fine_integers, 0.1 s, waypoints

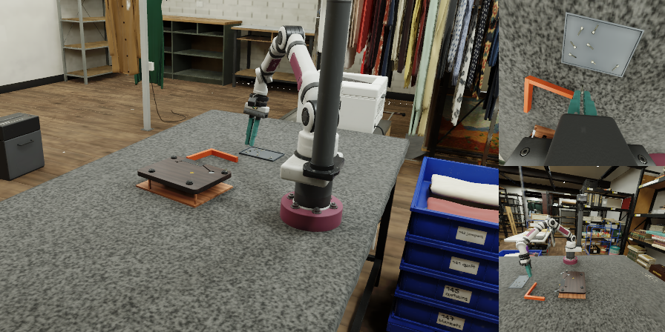R 335 -338 70, 11 16 -98, -99 1 -11, 6. Camera -286 1144 587, 36 -86 -36, -92 -40 4
33542,-33781,7025,-20895,20838,563,637

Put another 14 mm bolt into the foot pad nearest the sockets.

39736,-26315,9390,-17269,19870,2817,613
